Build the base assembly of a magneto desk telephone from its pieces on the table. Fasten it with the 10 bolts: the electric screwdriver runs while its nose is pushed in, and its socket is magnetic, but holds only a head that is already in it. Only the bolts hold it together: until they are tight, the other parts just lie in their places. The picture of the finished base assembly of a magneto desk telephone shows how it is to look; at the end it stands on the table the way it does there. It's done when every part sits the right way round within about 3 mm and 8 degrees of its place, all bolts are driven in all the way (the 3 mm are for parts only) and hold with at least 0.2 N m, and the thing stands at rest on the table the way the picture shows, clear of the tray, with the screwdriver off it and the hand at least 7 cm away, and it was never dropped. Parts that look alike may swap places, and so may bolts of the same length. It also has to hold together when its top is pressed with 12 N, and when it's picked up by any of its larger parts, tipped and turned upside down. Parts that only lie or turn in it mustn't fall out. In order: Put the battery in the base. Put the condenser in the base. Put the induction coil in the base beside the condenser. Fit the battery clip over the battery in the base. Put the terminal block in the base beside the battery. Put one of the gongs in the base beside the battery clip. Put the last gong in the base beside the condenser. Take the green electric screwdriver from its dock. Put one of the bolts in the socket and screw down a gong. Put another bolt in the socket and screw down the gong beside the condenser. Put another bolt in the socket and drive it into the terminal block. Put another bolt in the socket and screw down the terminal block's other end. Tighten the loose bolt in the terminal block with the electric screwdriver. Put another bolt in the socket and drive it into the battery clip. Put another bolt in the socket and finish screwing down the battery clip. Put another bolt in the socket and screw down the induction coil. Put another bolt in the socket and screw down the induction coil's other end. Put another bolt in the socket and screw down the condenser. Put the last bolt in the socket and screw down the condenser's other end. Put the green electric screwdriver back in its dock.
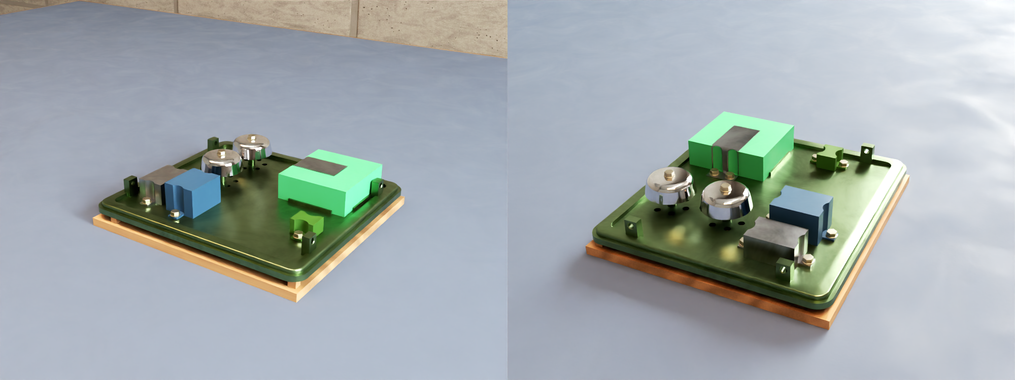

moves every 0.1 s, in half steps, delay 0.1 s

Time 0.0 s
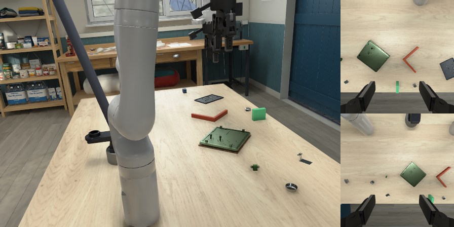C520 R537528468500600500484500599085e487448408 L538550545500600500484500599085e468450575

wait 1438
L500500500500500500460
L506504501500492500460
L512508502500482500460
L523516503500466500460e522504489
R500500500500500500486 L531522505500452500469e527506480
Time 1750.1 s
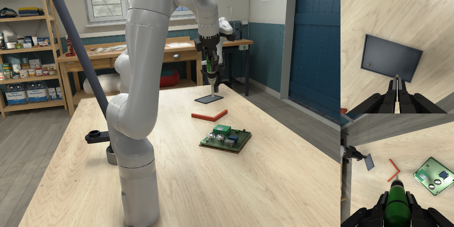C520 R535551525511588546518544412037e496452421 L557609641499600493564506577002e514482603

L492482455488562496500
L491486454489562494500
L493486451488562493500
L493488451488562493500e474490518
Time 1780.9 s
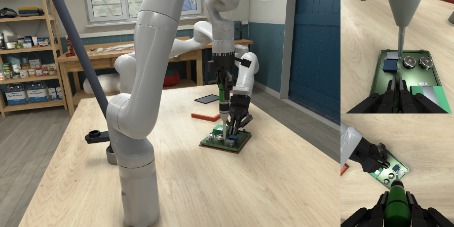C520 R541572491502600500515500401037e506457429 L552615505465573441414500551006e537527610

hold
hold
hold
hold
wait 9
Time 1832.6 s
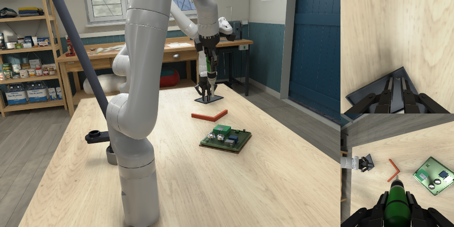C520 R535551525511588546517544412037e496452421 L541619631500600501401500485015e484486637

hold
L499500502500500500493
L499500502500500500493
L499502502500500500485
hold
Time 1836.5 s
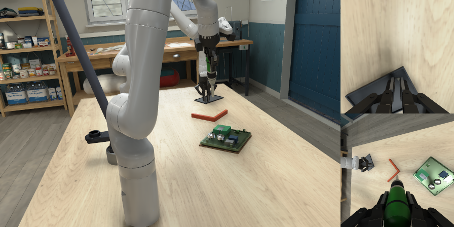C520 R535551525511588546517544412037e496452421 L541619631500600500401500484010e483486637

L500482509
L500482516
L502490522
L503500524
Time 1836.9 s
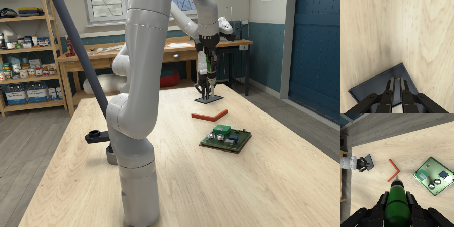C520 R535551525511588546517544412037e496452421 L540616633500600500401500484010e481485637

L502512522
L501518514e500518516
L501516507
L500512500
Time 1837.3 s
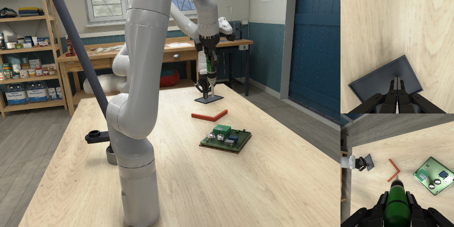C520 R535551525511588546517544412037e496452421 L541618637500600500401500484000e481487640

L498514499
hold
hold
hold
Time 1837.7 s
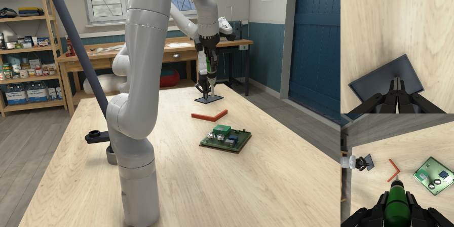C520 R535551525511588546517544412037e496452421 L541618637500600500401500484000e481488640

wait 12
L496514498500500500514
L496514498500500500509
hold
hold
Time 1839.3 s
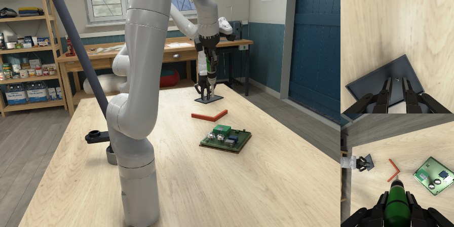C520 R535551525511588546517544412037e496452421 L541619637500600500401500484019e481488640

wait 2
L500498500
L500494500
L500488500
L502480501
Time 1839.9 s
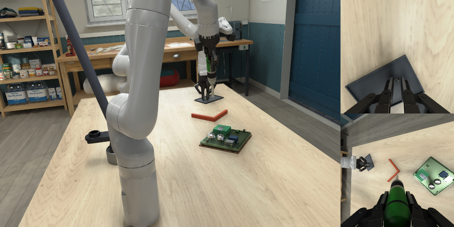C520 R535551525511588546517544412037e496452421 L541619637500600500401500484015e480488640

L502478501
L502482501
L498490499
L498496499
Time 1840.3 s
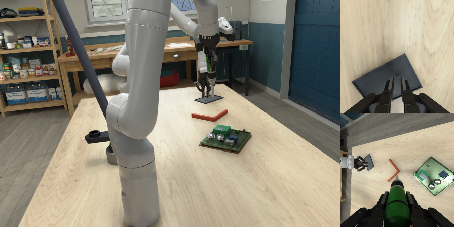C520 R535551525511588546517544412037e496452421 L541615637500600501401500484015e479486639

hold
hold
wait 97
L500498500500498500500
L502496501500494500500
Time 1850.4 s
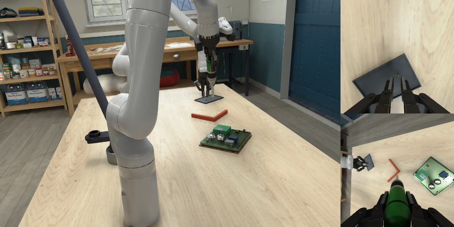C520 R535551525511588546517544412037e496452421 L541615637500600500401500484015e479486639

L502494501500482500500
L502494501500468500493
L501494498500452500500e518476467
L501494498500438500500e533462443
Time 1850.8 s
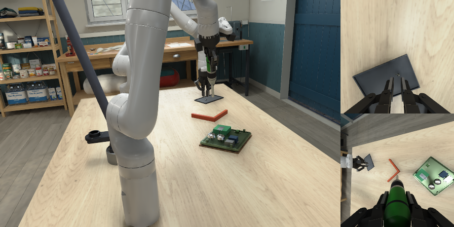C520 R535551525511588546517544412037e496452421 L541614637500600500405500467014e481483635

L501494498500432500500e541460431
L500496500500432500500e538468438
L503496499500434500500
L502498501500434500500
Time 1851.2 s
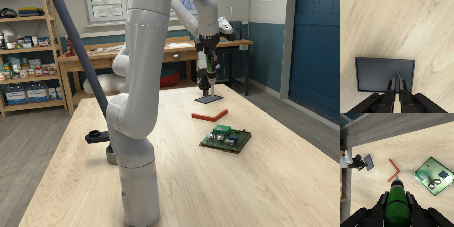C520 R535551525511588546517544412037e496452421 L541613637500600500428500431006e487477625

L502498501500434500500
L501498498500434500500
L502498496500434500500
L501500498502434501500
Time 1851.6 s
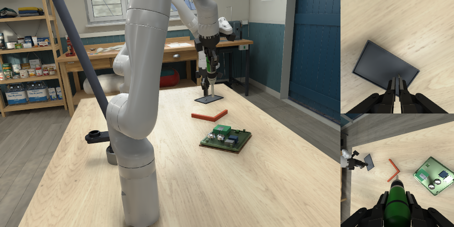C520 R535551525511588546517544412037e496452421 L542612637500600500475500403006e492474618

L501500498502434501500
L504500497500434500500
L503500499500434500500
L503500499500434500500
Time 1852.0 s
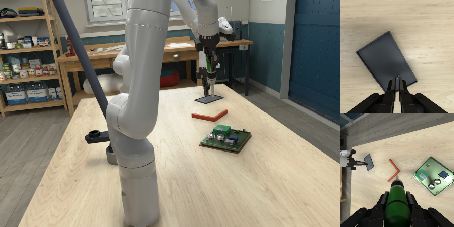C520 R535551525511588546517544412037e496452421 L542612637500600500519500402006e495474614

L504498497500434500500
L501500498500434500500
L504500497500434500500
L501500498502434501500
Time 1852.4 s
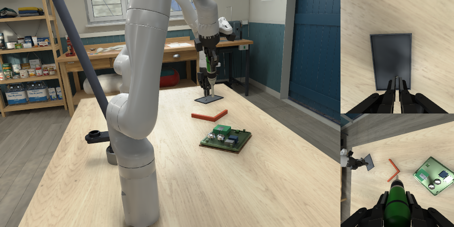C520 R535551525511588546517544412037e496452421 L543612636500600499563500422006e499473609

L503500499502434501500
L503500499500434500500
L502502501500434500500
L501502498500434500500
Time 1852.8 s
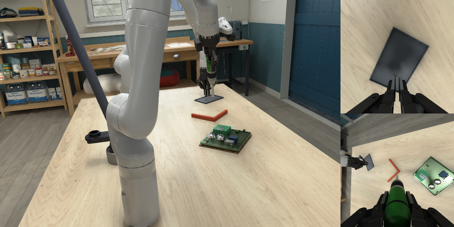C520 R535551525511588546517544412037e496452421 L543612636500600500595500468006e504473602

L501502498500434500500
L501500498500434500500
L501502498500434500500
L501502498500432500500
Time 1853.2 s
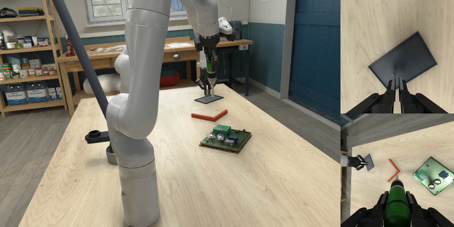C520 R535551525511588546517544412037e496452421 L543613636501600500599500510006e507474599

L503502499500432500500
L503500499500434500500
L501502498499434502500
L501502498499434502500
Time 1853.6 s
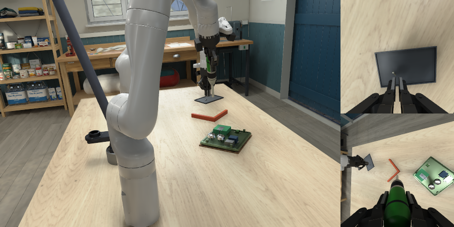C520 R535551525511588546517544412037e496452421 L544613636501600500582499557006e511475593

L503504499500434500500
L502502501500436500500e526514469
L498506499500444500500
L501506498500456500500
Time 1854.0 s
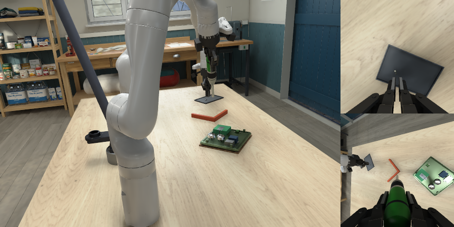C520 R535551525511588546517544412037e496452421 L544613635501600500541500591006e517478586

L500506500500472500500
L500504500500484500500
hold
hold
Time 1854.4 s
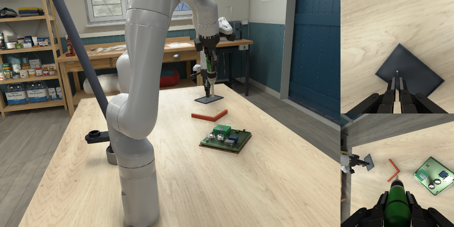C520 R535551525511588546517544412037e496452421 L544614635501600500523500597006e518479585

hold
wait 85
L500504500
L503510499
L501518498
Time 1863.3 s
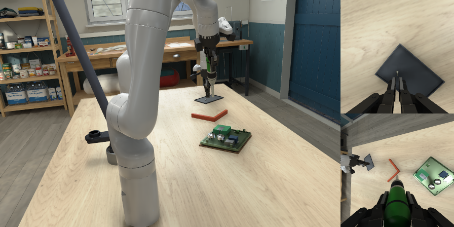C520 R535551525511588546517544412037e496452421 L544615635501600500523500597006e518479585

L500520500
L497516501
L500512500
L497508501
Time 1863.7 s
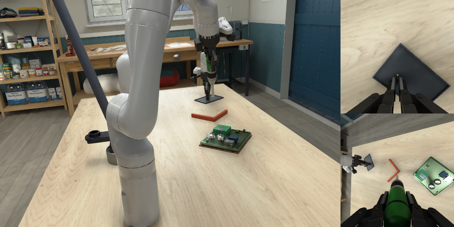C520 R535551525511588546517544412037e496452421 L544619635500600500523500597006e520481587

hold
L497502501
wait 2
L498504499500500500495
hold
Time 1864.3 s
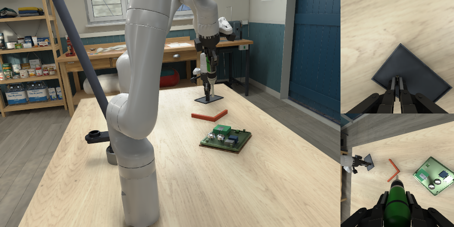C520 R535551525511588546517544412037e496452421 L544619635501600500523500597006e520482587

hold
hold
hold
hold
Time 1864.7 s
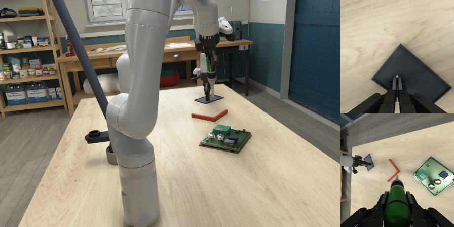C520 R535551525511588546517544412037e496452421 L544619635501600500523500597002e520482587

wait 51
L500502500
L500498500
L501490498499504502500
L501478498497512501500
L503468495494526499500
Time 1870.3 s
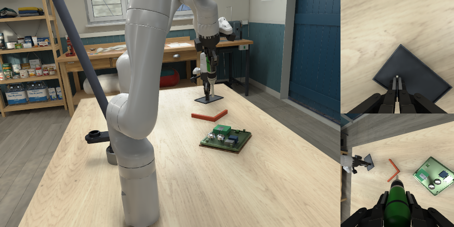C520 R535551525511588546517544412037e496452421 L543618635500600500525500597002e520482587

L499464488488538501500
L500466479485550499500
L496468473483558498500e465480536
L498474470481562497500
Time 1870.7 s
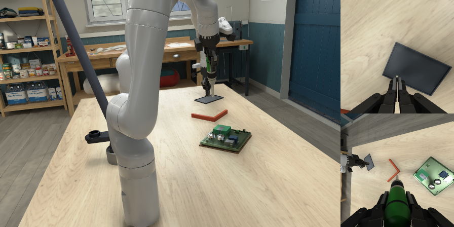C520 R535551525511588546517544412037e496452421 L543610631499599490558509581002e513476592

L500480466480562494500
L501484464481560492500
L499486463481560490500
L501488460481560490500
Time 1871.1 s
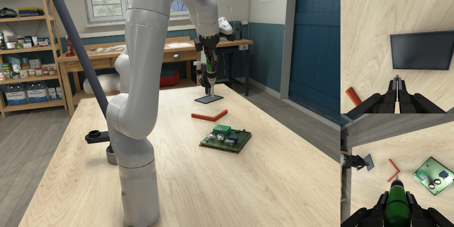C520 R535551525511588546517544412037e496452421 L543607625497598479585513550002e509475597

L499490459479558489500e474500545
L499490459478558486500
L497490460478558481500e464504558
L498494453476560481500e459510569
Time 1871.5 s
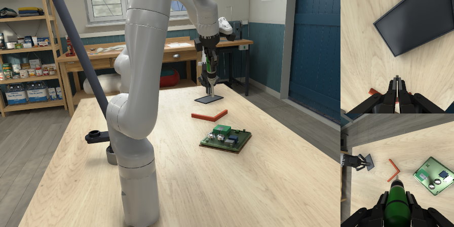C520 R535551525511588546517544412037e496452421 L543604616494594467599509507002e505475605

L498494458477558479500
L501492460478556477500e479516548
L499492459479554475500
L499496459477554474500
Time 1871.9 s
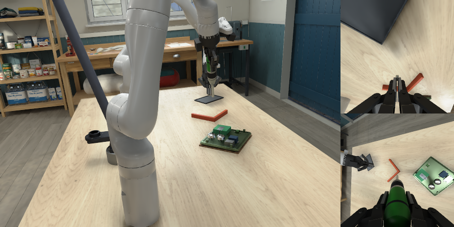C520 R535551525511588546517544412037e496452421 L543603606492588454591488460002e497478618

L500496457476552473500
L499496459477552472500
L499494456476550469500
L497496455476550469500
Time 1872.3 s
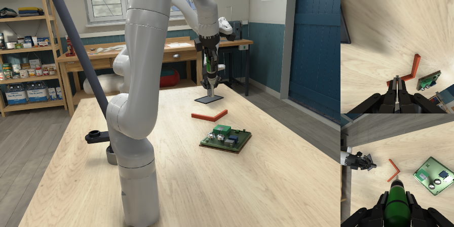C520 R535551525511588546517544412037e496452421 L543602598490583445568466436002e496482624

L497498455477548467500
L499496456476548464500
L498494453474548463500
L498494453473546461500
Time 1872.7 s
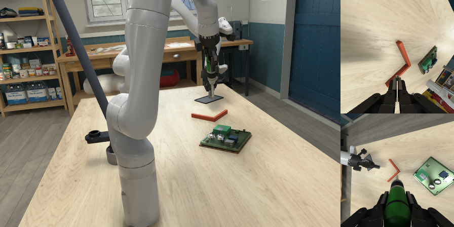C520 R535551525511588546517544412037e496452421 L542601588487575435530441425002e495487631

L500494454473544458500
L499494456472544455500e485552549
L495494454472544455500
L495496454473542454500
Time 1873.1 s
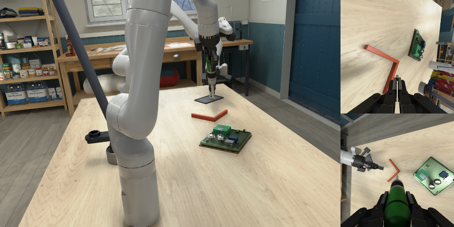C520 R535551525511588546517544412037e496452421 L542600578486565426484424436002e493496640

L498496453472540451500
L498494453470538450500
L497494455470536450500
L497494455471534448500
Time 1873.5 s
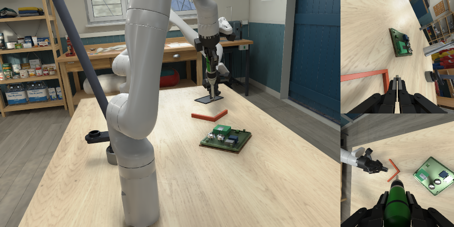C520 R535551525511588546517544412037e496452421 L541599568484554418442428463002e491509649

L498492453470534445500
L498490453470532445500
L497488455470528445500
L498488458471524444500
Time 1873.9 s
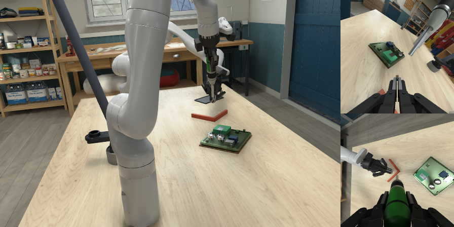C520 R535551525511588546517544412037e496452421 L541597559482542411412453495002e490524656

L497488460471522444500
L496488461475520453500
L496486470480514465500
L497490480487510477500
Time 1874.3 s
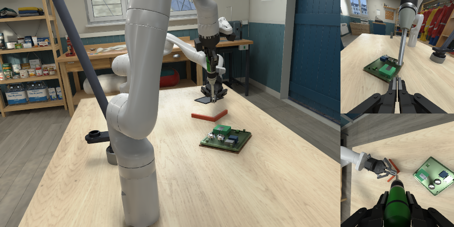C520 R535551525511588546517544412037e496452421 L540594550482531407402493517002e489543660

L498492487491506486500
L499496493497502494500
L499498497
hold
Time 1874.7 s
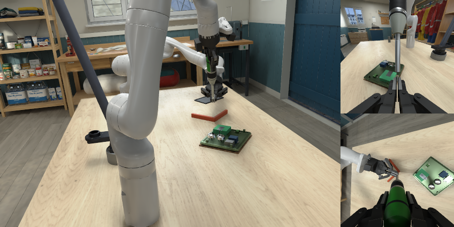C520 R535551525511588546517544412037e496452421 L539593548482528406402500519002e489546660

hold
hold
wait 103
L500498500498500499500
L499498497496500500500
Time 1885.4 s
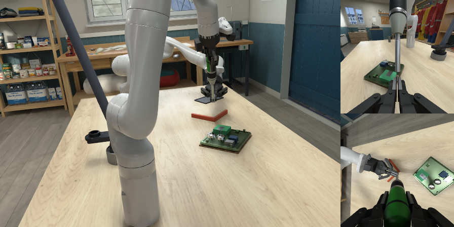C520 R535551525511588546517544412037e496452421 L539593548482529406402500519002e489546660

L499498497492500502500
L497496496489500503500
L498496495489500503500
L500496496492500502500
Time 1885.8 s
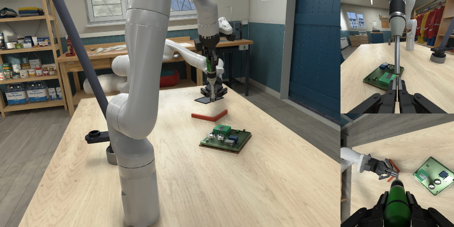C520 R535551525511588546517544412037e496452421 L539592547481522404402499519002e489551660

L501496498495500502500
L501496498
hold
L499496497
hold
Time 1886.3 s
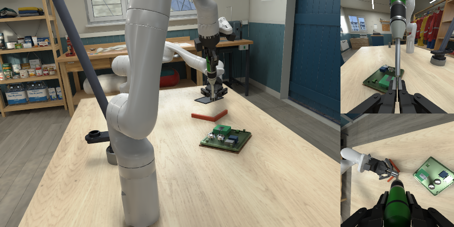C520 R535551525511588546517544412037e496452421 L539591547481519404402499519002e489552660

R500500500
hold
hold
hold
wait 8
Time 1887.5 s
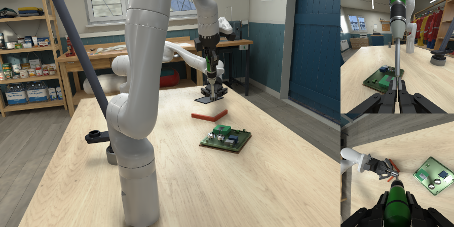C520 R535551524511588546518544412037e496451420 L539591547481519404402499519002e489552660

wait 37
L498498499
hold
hold
L498496499
L499494497
hold
L500494496
L498492495
